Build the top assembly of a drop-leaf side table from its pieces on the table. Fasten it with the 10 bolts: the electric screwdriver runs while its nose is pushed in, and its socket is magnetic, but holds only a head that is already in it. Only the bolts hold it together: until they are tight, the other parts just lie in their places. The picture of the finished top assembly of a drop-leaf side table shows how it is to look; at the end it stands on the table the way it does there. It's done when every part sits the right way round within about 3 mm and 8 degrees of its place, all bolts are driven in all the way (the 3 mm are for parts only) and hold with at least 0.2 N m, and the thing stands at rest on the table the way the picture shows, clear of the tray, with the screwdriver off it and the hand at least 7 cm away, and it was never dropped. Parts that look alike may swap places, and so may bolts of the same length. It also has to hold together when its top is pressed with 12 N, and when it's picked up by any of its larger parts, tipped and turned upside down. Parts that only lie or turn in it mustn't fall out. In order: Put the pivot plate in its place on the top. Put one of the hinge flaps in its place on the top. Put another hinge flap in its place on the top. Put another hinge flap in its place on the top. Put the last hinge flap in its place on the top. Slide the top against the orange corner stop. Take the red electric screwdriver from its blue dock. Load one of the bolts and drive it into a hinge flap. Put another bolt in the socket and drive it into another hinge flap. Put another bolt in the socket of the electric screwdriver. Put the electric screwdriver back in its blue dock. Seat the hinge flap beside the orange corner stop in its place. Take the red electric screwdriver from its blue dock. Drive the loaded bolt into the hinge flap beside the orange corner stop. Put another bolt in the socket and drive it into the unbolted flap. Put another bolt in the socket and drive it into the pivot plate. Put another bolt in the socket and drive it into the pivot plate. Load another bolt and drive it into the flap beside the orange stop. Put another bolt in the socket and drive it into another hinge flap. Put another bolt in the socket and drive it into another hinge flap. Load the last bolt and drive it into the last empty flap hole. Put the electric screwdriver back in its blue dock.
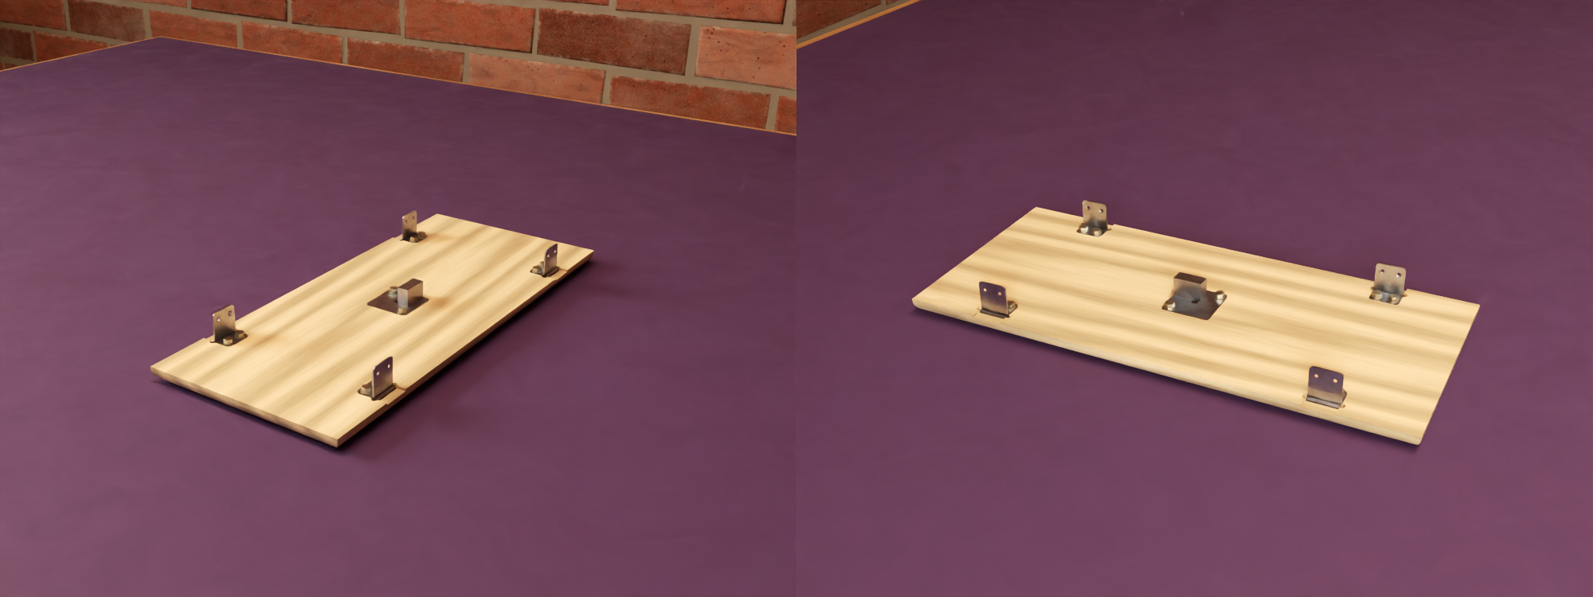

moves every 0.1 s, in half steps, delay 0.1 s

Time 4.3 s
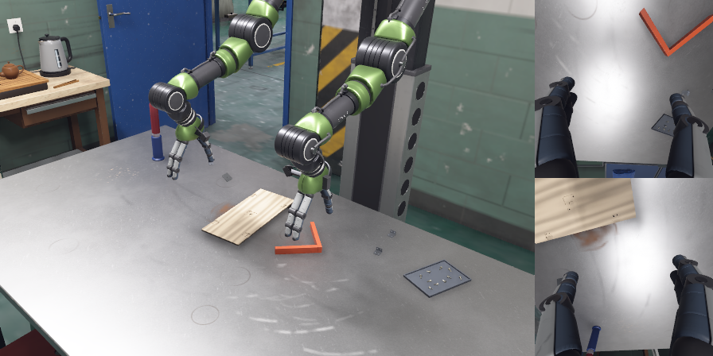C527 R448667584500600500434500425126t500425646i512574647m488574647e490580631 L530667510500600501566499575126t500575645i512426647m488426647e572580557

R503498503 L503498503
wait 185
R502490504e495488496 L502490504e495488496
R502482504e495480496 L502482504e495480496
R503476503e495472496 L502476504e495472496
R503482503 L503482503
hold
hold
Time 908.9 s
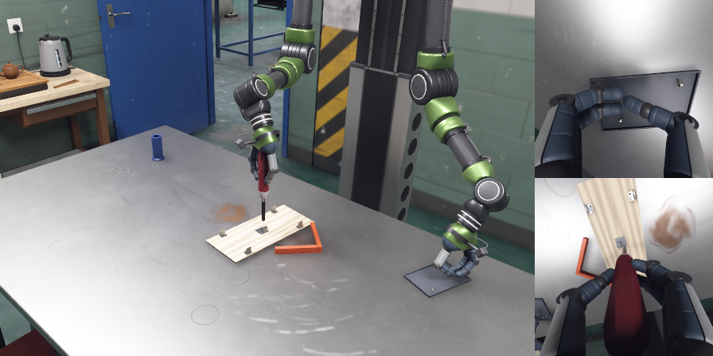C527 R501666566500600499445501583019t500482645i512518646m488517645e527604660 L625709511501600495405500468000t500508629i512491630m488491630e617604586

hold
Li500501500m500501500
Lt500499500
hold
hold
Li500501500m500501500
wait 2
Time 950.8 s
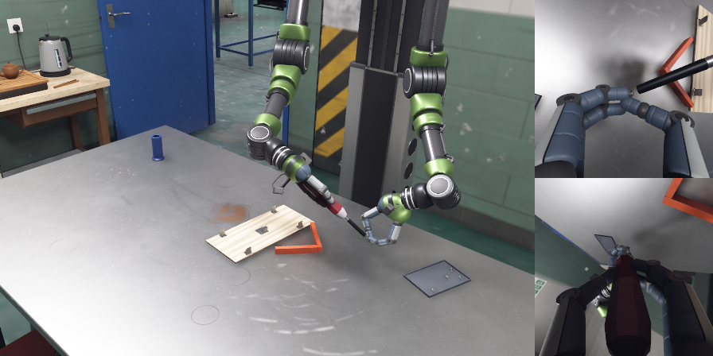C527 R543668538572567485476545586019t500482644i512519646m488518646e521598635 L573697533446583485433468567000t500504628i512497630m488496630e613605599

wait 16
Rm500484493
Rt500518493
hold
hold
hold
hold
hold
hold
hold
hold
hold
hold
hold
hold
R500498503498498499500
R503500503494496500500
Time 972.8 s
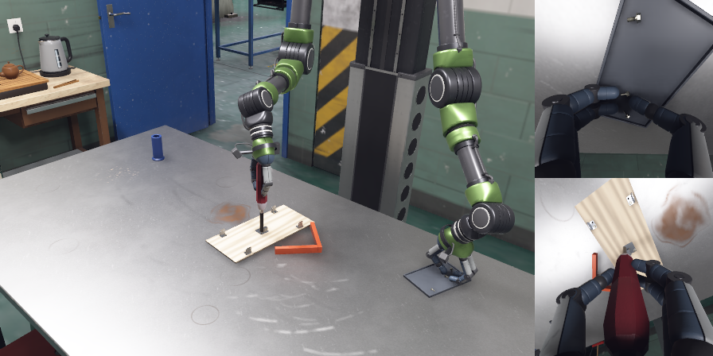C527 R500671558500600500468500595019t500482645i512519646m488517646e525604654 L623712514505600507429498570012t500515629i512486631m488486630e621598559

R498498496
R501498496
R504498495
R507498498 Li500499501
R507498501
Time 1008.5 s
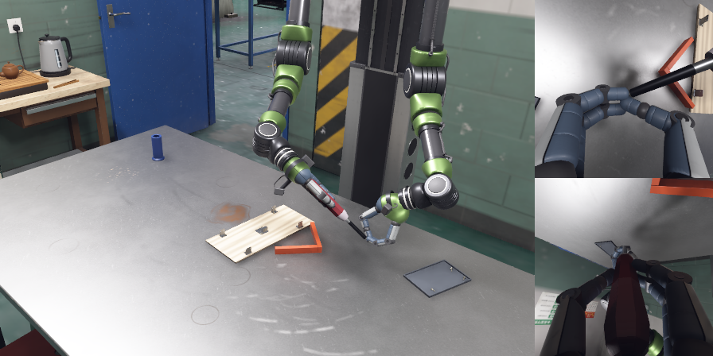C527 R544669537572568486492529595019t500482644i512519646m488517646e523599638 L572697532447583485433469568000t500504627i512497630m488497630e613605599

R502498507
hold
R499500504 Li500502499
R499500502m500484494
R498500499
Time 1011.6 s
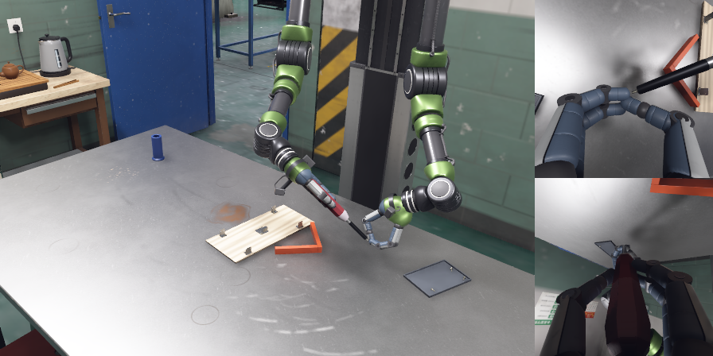C527 R544669537572568485492529595019t500482644i512519646m488517646e523599638 L574699532447583485433469568000t500505628i512498629m488496630e613605597

hold
hold
hold
hold
hold
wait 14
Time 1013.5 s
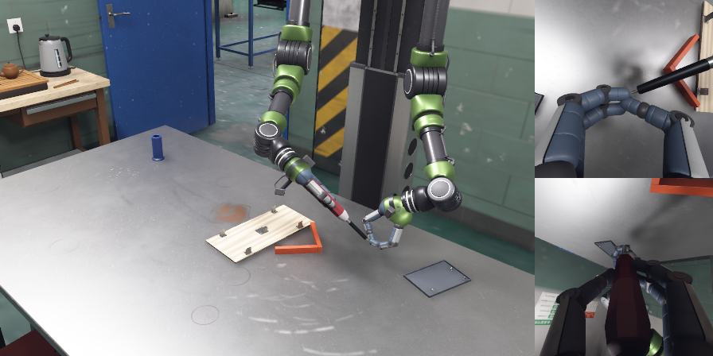C527 R544669537572568485492529595019t500482644i512519646m488517646e523599638 L574699532447583485433469568000t500504628i512498629m488496630e613605597

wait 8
R499496504 L503500503t500499499m500502499
R495492506500500503500 L513502500501498496500t500502500i500496500m500498499
R488486514499498507500 L529506496504496493500t500505501i500494501m500496500
R478480526500492518500 L552508492506494487500t500509501i500490501m500492500
R471478543500486531500 L576508488510490479500t500506501i500493501m500494501
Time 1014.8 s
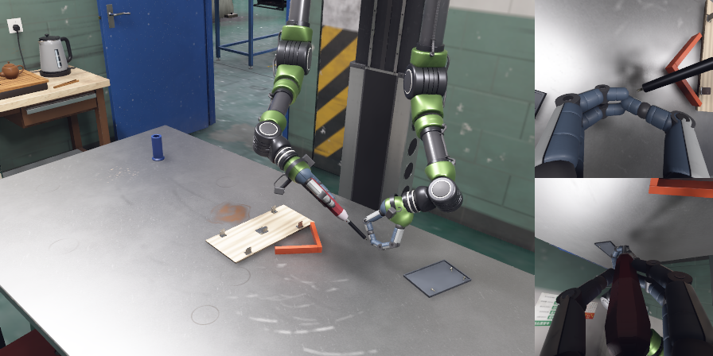C527 R543668538571569486491529595019t500482644i512519646m488517646e523600639 L576700532448584485432470567000t500506628i512496629m488495630e613605596

R462474563501480545500 L597508485513486472500t500504501
R458472580502474559500 L612508483516484466500t500500501i500500501m500499500
R454472594501470569500 L620510479517482462500
R456474601502468575500m500484493 L624512477518482460500t500495500i500505500m500505500
R458478601502468575500 L624512477518482460500t500495500i500505500
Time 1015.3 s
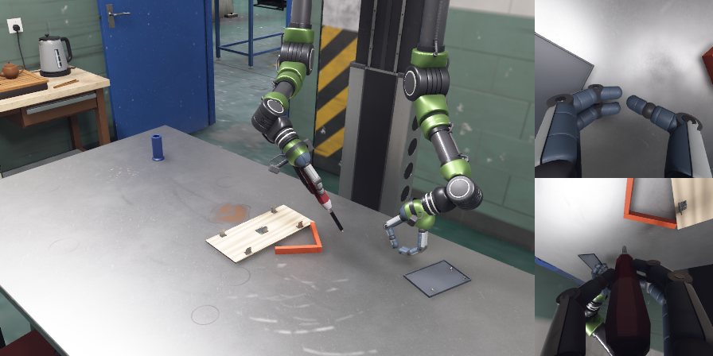C527 R536665550548588494470523593019t500482644i512519646m488517646e526603652 L594702529465593489422477558005t500512630i512489631m488489630e614605594

R463484592503470568500 L626512476518482460500t500494500i500505500m500505500
R470494575502476557500 L623512476518482460500t500499499i500501499m500501499
R477504554502482541500 L616512478517482462500t500497498i500503499m500502499
R486516535501488527500 L598516481514484468500t500495497i500504498m500504498
R492518519 L577520484511488475500t500494497
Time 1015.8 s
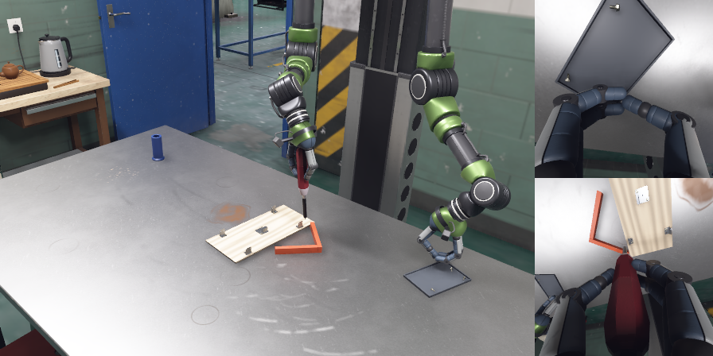C527 R528663567506600500447503585019t500482644i512519646m488517645e531605667 L619705524491600498411493546000t500506629i512494630m488494630e617604586

R497514510 L552522489507492482500
L529520496i500503499m500503499
L516512500502498494500
hold
R500498503
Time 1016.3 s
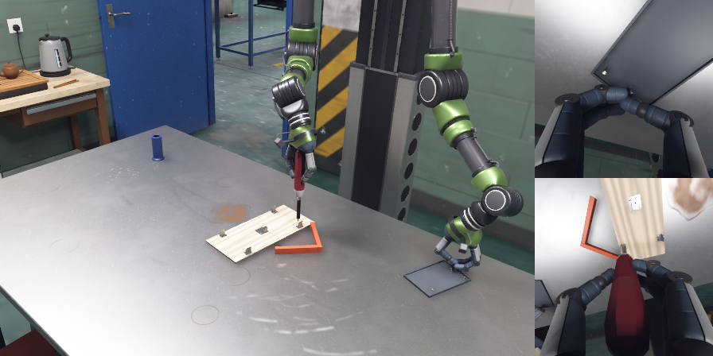C527 R527666569500600500445500583019t500482644i512519646m488517645e531605669 L630709522502600504409501541000t500504628i512496630m488496630e620603578

Lt500497499
Lm500502499
hold
Lt500498499
Li500502499
hold
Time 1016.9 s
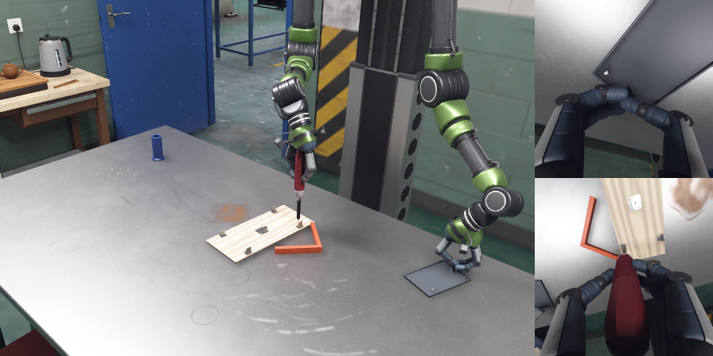C527 R527666569500600501445500583019t500482644i512519646m488517645e531605669 L631709521503600504409501541000t500504629i512496630m488496630e620603578

hold
hold
hold
hold
hold
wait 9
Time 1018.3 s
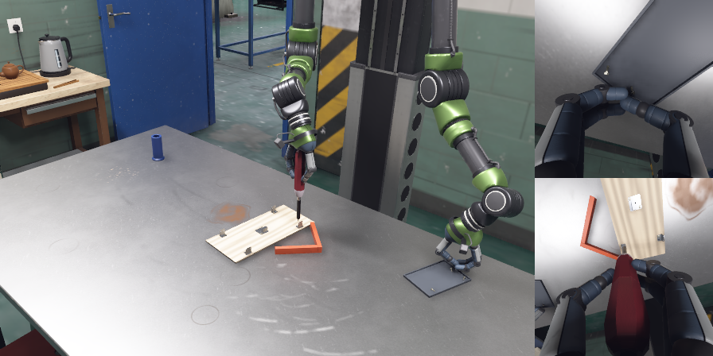C527 R527666569500600501445500583019t500482644i512519646m488517645e531605669 L630709521503600504409501541000t500504629i512496630m488496630e620603578

hold
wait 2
Rt500518493
hold
hold
Rt500519492
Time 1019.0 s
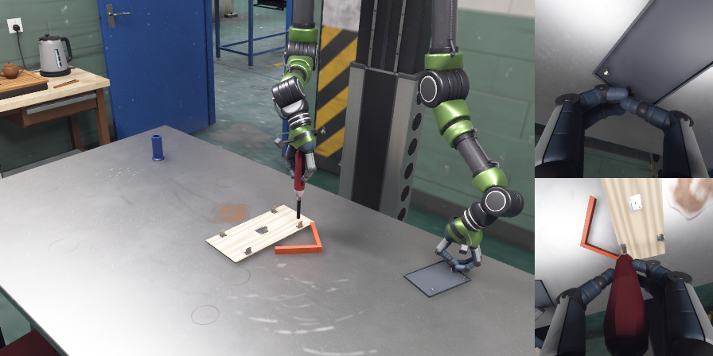C527 R527666569500600501445500583019t500482645i512518646m488517645e531605669 L630709521503600504409501541000t500504629i512496630m488496630e620603578

Rm500485494
hold
hold
hold
hold
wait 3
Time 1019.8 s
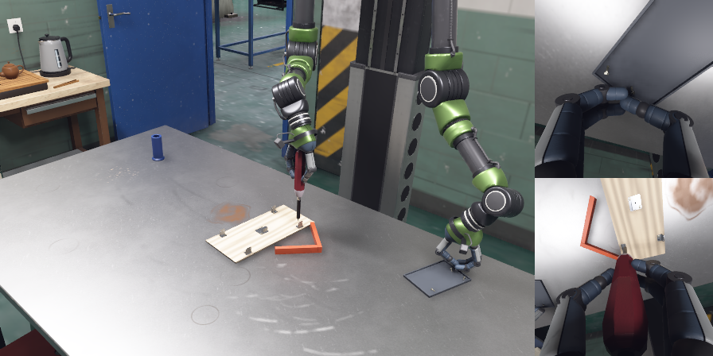C527 R527666569500600501445500583019t500482645i512518646m488517645e531605669 L630709521503600504409501541000t500504629i512496630m488496630e620603578

hold
hold
hold
hold
hold
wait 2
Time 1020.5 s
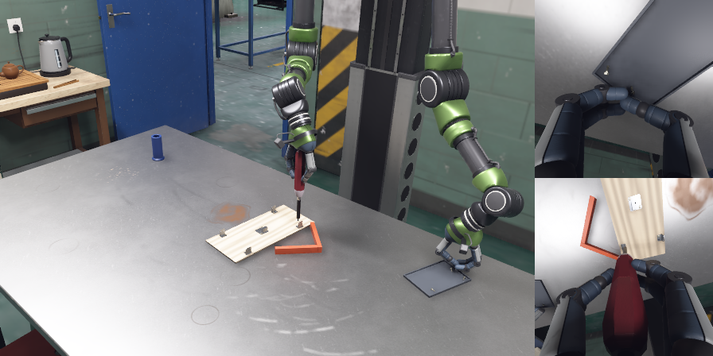C527 R527666569500600501445500583019t500482645i512518646m488517645e531605669 L630709521503600504409501541000t500504629i512496630m488496630e620603578

hold
hold
hold
hold
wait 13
R500498503
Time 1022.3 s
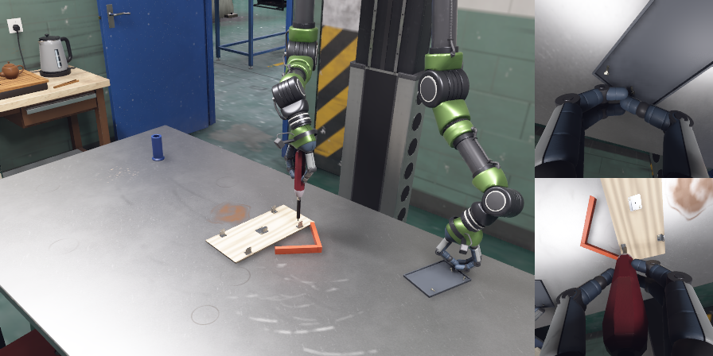C527 R527666569500600501445500583019t500482645i512518646m488517645e531605669 L630709521503600504409501541000t500504629i512496630m488496630e620603578

R499508502
R497516500
R497520500
R498516499
R500510500
R499506502
